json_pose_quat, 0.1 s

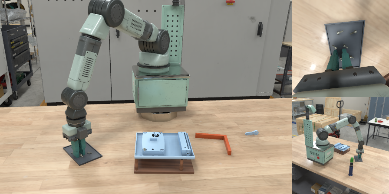R 357 -364 15, 0 0 -100, -61 79 0, 15. Camera 1257 -218 573, -93 11 -35, 11 99 1
{"arm": {"position": [0.357, -0.364, 0.015], "rotation": [0.000, -0.325, 0.946, 0.000], "gripper": 0.015}}

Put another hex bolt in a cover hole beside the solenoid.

{"arm": {"gripper": 0.009}}
